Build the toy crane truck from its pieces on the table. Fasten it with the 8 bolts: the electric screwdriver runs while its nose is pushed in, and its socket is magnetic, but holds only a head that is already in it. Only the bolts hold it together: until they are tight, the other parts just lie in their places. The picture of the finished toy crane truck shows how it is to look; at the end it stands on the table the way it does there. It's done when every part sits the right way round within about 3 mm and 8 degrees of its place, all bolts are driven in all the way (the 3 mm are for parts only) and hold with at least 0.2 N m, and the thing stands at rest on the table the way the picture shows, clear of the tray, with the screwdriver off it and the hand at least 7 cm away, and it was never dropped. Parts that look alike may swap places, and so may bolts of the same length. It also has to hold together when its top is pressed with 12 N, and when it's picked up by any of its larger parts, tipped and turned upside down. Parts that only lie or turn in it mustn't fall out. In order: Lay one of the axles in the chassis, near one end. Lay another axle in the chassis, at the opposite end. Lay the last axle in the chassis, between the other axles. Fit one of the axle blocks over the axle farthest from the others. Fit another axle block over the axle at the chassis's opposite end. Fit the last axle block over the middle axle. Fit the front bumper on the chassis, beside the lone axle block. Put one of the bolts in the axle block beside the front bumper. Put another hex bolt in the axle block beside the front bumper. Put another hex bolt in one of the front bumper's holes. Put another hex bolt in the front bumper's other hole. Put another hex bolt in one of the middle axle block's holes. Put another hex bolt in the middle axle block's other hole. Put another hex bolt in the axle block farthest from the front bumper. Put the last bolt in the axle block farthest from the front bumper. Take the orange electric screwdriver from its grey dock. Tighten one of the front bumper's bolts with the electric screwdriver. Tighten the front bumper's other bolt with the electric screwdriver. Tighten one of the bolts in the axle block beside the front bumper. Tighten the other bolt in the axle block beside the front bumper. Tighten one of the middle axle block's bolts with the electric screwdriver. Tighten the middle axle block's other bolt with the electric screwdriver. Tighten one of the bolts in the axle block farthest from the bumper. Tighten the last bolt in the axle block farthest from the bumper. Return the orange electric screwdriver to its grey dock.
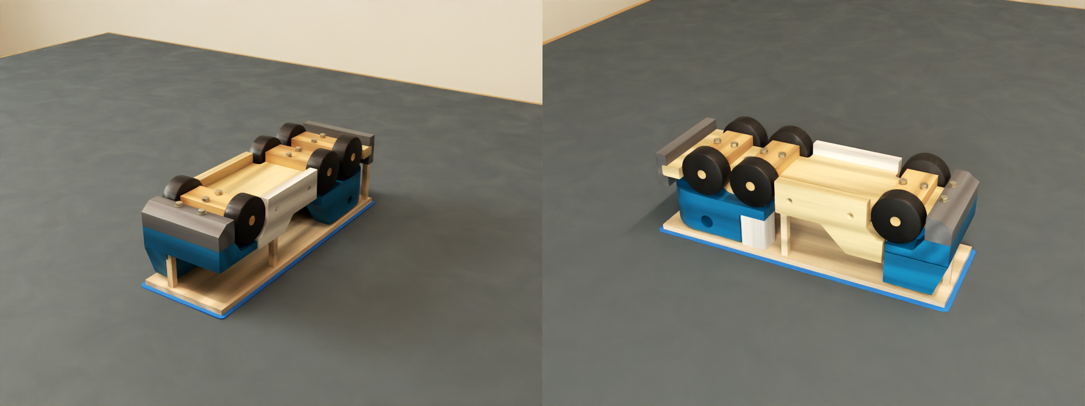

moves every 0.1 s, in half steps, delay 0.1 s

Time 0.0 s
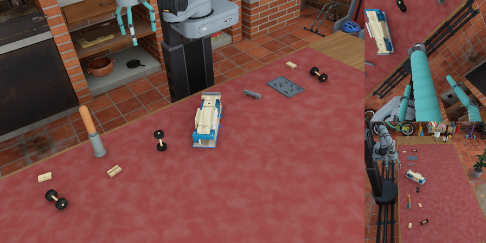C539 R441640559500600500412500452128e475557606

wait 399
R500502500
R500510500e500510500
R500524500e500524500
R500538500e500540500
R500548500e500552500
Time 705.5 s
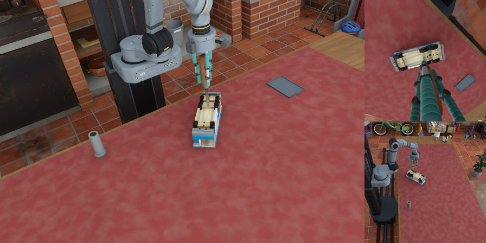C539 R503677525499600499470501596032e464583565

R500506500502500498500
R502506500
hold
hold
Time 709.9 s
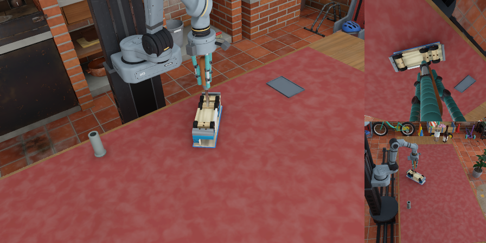C539 R502679525499600499470501595032e465583565

hold
hold
R502508500
hold
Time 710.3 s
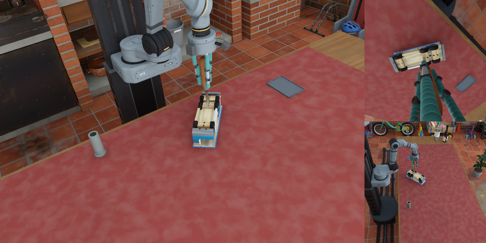C539 R502679525499600499470501596032e465583565

hold
R502506502
hold
Re522502520
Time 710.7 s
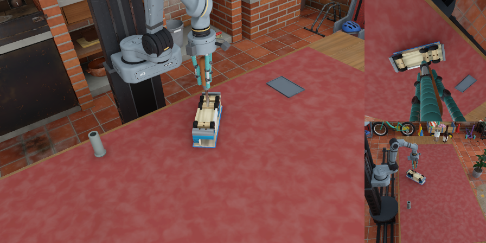C539 R502679525499600499470501596032e465583565

hold
R502504504
R502486502
R500462504
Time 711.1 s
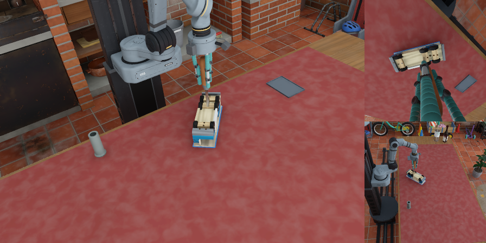C539 R502679525499600498470501596032e467583568

R498452516
R493452530
R494484526
R498524512
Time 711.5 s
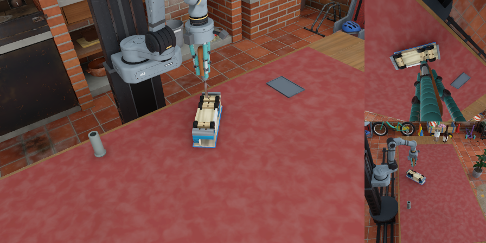C539 R502670530500600499470501596032e463583572

R500530504502500500500
R500510500
R498498500
hold
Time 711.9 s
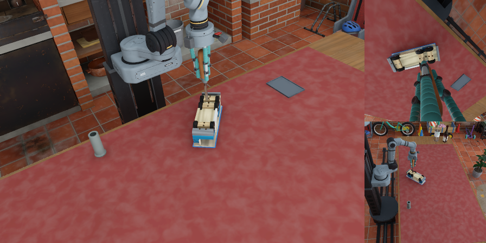C539 R502674530500600500470500596032e464583572

hold
hold
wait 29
R502498500
R506502498
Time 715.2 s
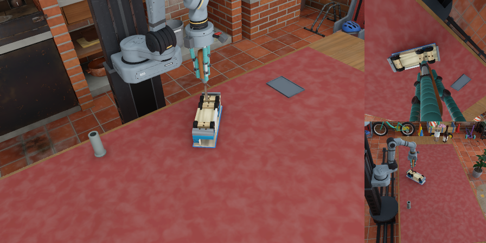C539 R502674530500600500470500596032e464583572

R508504496500500502500
R508504494
R506504496
R502504500
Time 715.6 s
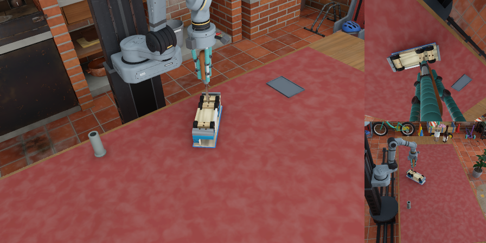C539 R503675529499600500470500596032e466583571

R498504500
R498502500
hold
R500502500
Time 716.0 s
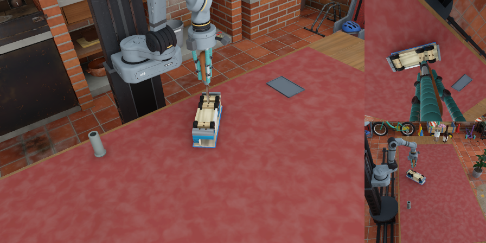C539 R503676529500600500470500596032e466583571

hold
hold
hold
hold
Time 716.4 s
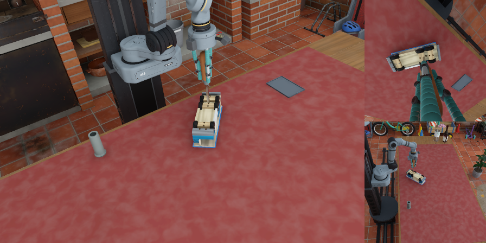C539 R503676529499600500470500596032e466583571

hold
hold
hold
hold
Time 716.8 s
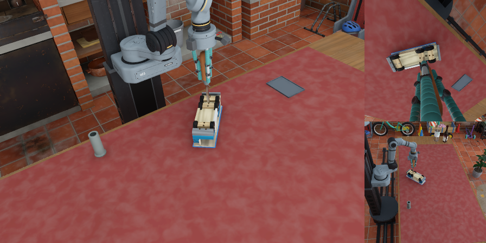C539 R503676529499600500470500596032e466583571

hold
hold
hold
hold
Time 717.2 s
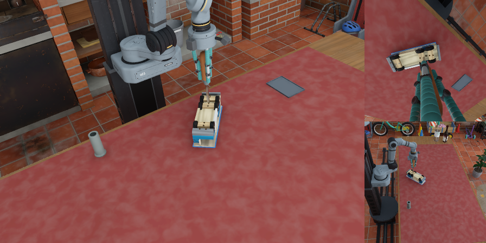C539 R503676529499600500470500596032e466583571

hold
hold
hold
hold
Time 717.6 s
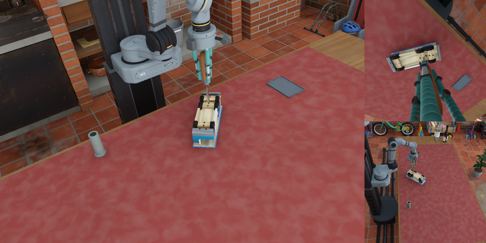C539 R503676529499600500470500596032e466583571

hold
hold
hold
hold
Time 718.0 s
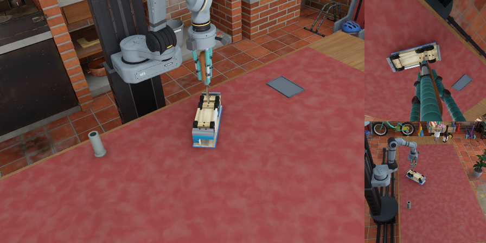C539 R503676529499600500470500596032e466583571

hold
hold
hold
hold
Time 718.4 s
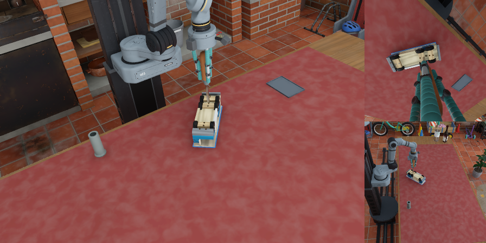C539 R503676529499600500470500596032e466583571

hold
R500504500
R500506500
R500508498
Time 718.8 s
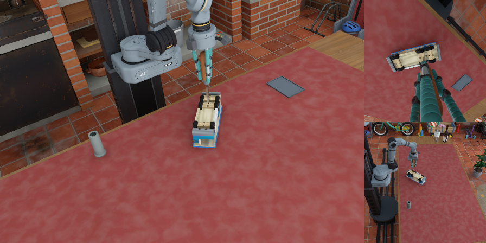C539 R503676529499600500470500596032e466583571

hold
R500506498
hold
R500504500
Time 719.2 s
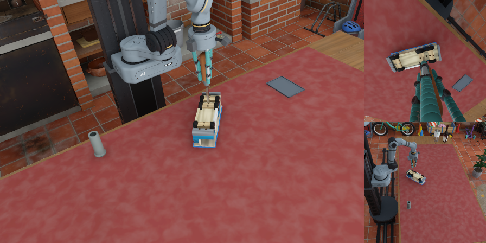C539 R503677529499600500471500596032e466583570

R500506498
hold
hold
R502506500
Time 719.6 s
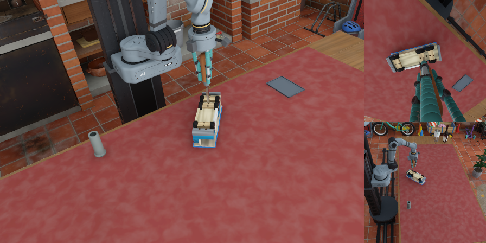C539 R503677529499600500470500596032e466583570

hold
R500504502
R500506502
R498506502
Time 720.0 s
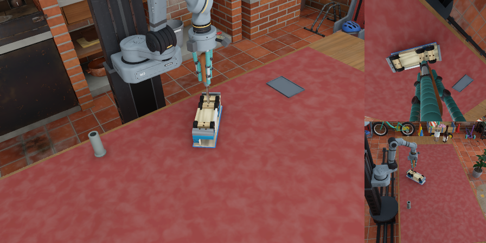C539 R503677529499600500471500596032e467583570

hold
R498506500500500500500
R498506498
hold
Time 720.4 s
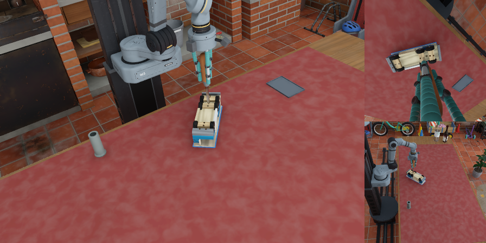C539 R503678529500600499470501596032e466583571

R500506496
R502506498
hold
R500506500
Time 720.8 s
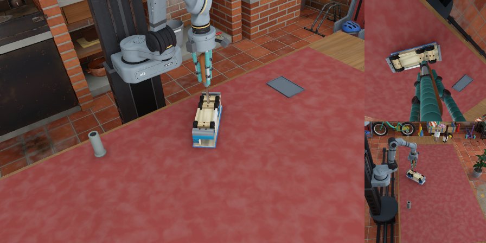C539 R503678529500600500471500596032e466583570

R500506500
hold
hold
hold
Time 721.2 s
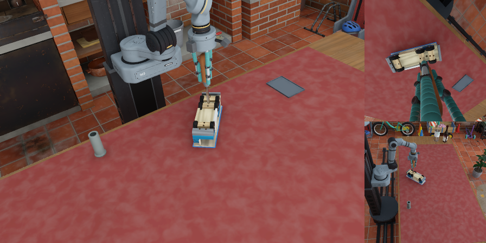C539 R503678529500600499471501596032e466583570

R500506500
hold
hold
R500506498
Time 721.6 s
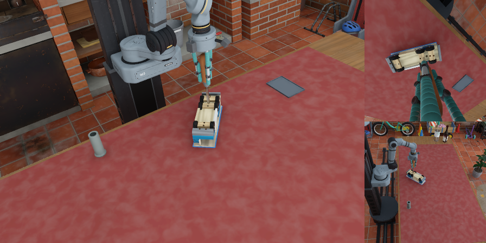C539 R503678529500600499471501596032e466583570

hold
hold
hold
R500506500
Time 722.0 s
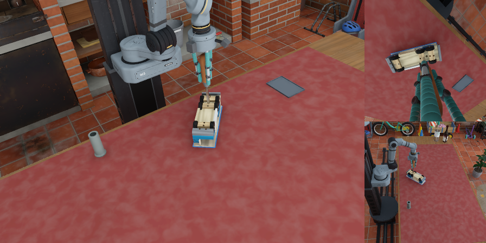C539 R503678529500600499470500596032e466583570

hold
hold
R500506498
hold
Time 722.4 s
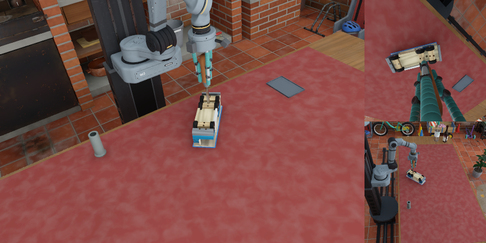C539 R503679529500600499470501596032e466583570

hold
R500506500
hold
hold
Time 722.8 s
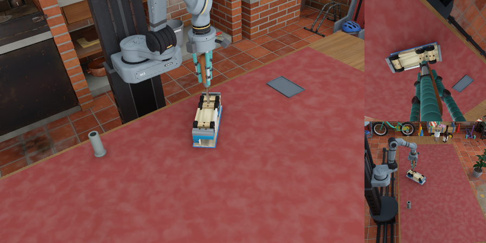C539 R503679529500600499470500596032e467583570

R500506498
hold
hold
R500506500
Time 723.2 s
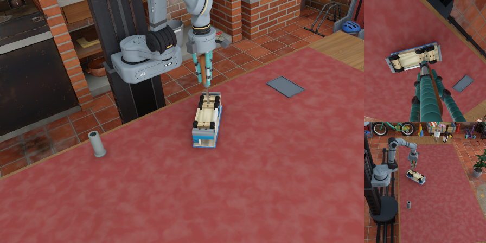C539 R503679529500600499470500596032e467583570

hold
hold
R500506498
hold
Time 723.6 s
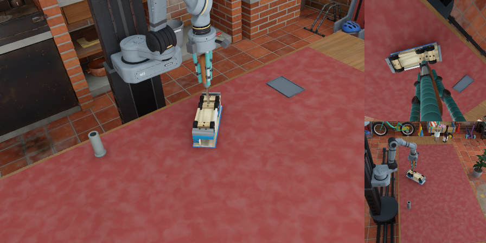C539 R503679529500600499470501596032e467583570

R500506498
hold
hold
hold
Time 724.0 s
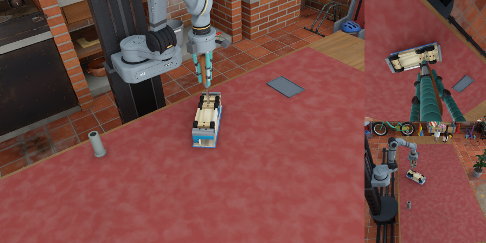C539 R503679529500600499470500596032e467583570

hold
hold
Re514500510
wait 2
R500506500
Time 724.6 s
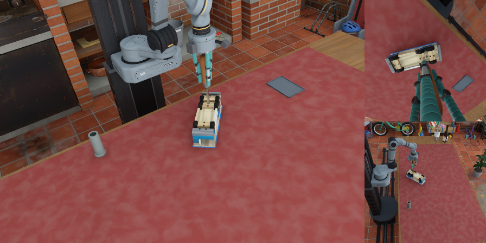C539 R503679529500600499471500596032e468583571

hold
hold
hold
hold
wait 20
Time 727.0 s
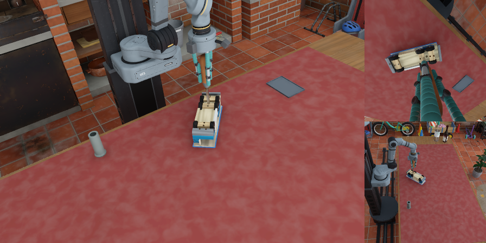C539 R503679529500600499470501596032e468583571

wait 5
R500500498
R500482500
R498470508
R497466528
R499474540
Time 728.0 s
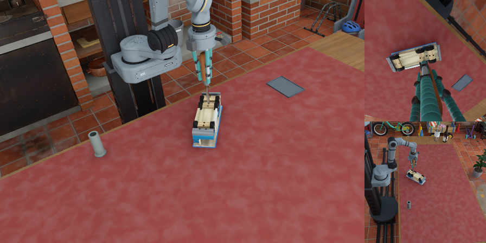C539 R503676530500600499471501596032e467583573

R501496536
R500510522
hold
R500500502
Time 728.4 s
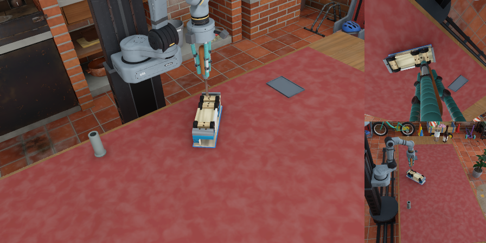C539 R503674537499600499470501596032e465583579

hold
hold
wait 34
R500500500
R506504498
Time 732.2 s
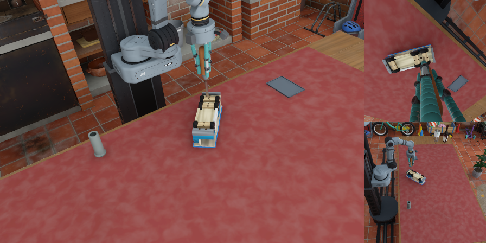C539 R503674537499600499470501596032e465583579

R508506498
R506506498
R502504500
R500504500
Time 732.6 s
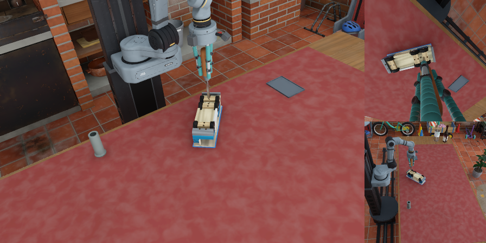C539 R504676537499600499470500596032e466583577

hold
R502504498
hold
hold
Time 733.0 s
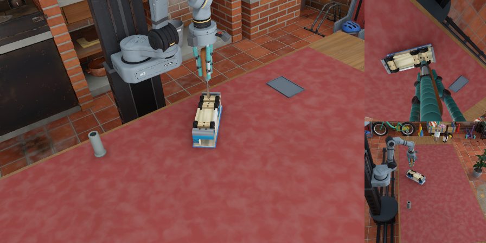C539 R504676537499600499470500596032e466583577

hold
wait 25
R502504498
R504506498
R506508498
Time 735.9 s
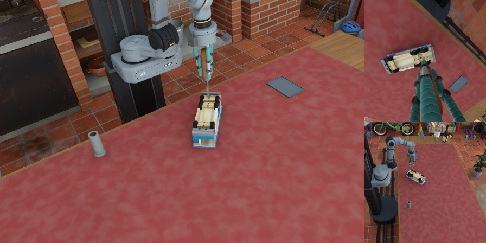C539 R504677537499600500470500596032e467583577

hold
R502506498
hold
R502506498
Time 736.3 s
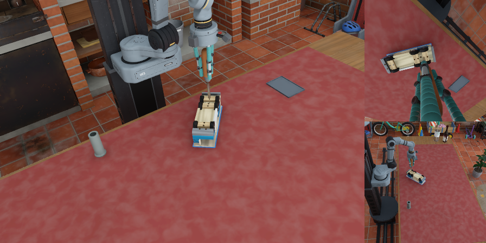C539 R505677536499600499470500596032e467583576

hold
R504506500
hold
R502506500
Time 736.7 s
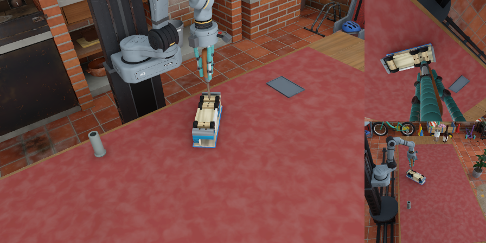C539 R505677536499600500471500596032e468583576

R500506500500500498500
hold
R498504500
R500506500
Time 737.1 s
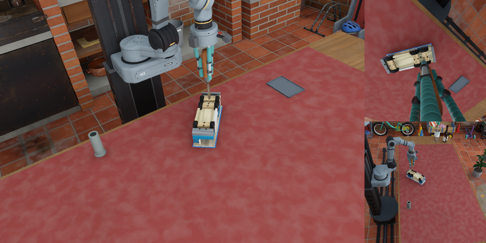C539 R505677536499600499470500595032e468583576

R500506498
hold
R502506498
hold
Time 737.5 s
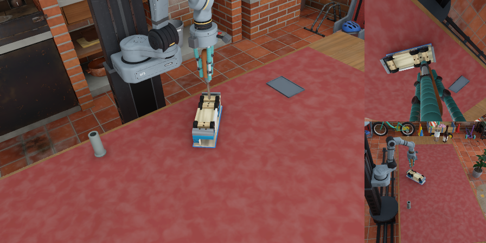C539 R505678536499600500470500595032e467583576

hold
hold
R502506500
hold
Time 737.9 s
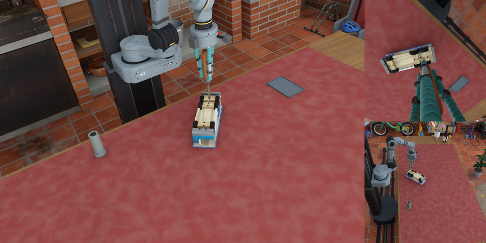C539 R505678536499600500470500595032e468583576

hold
hold
R500506500
hold
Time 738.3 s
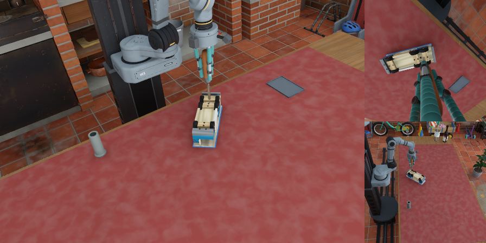C539 R505678536499600500470500595032e468583576

hold
R502506498
hold
hold
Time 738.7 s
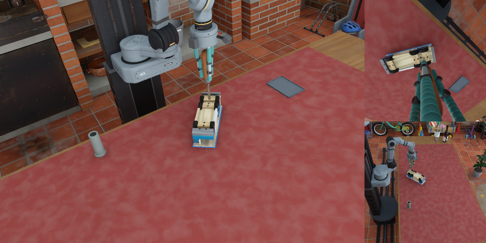C539 R505678536499600500470500596032e468583576

hold
R500506500
hold
hold
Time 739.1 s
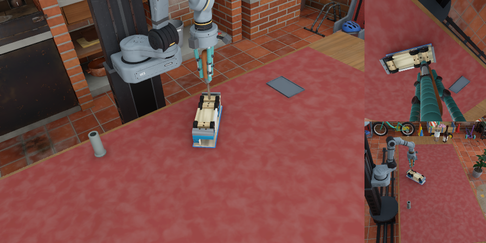C539 R505678536499600500470500595032e468583576

R502506498
hold
hold
R500506500
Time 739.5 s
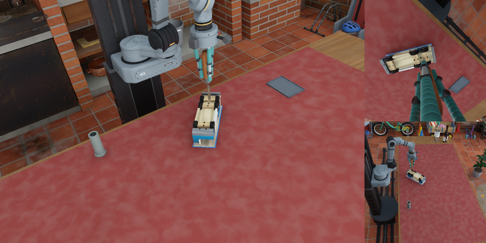C539 R505679536499600500470500596032e468583576

hold
R502506500
hold
hold
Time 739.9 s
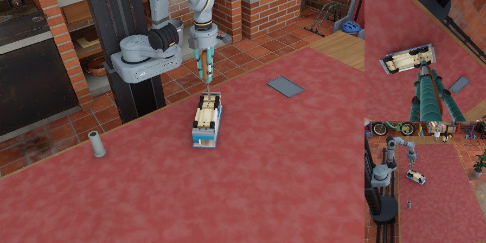C539 R505679536499600500470500596032e468583576

hold
R500506498
hold
hold
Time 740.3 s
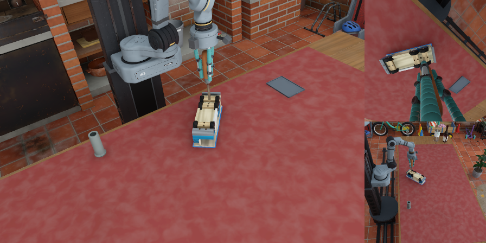C539 R505679536499600500470500595032e468583576

R502506500
hold
hold
hold
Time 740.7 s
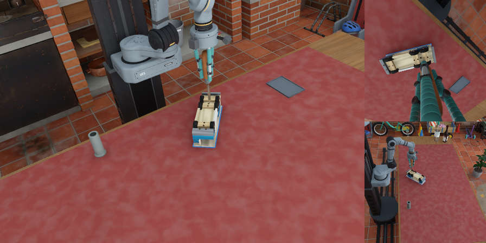C539 R505679536499600500470500595032e468583576

R502508498
hold
hold
hold
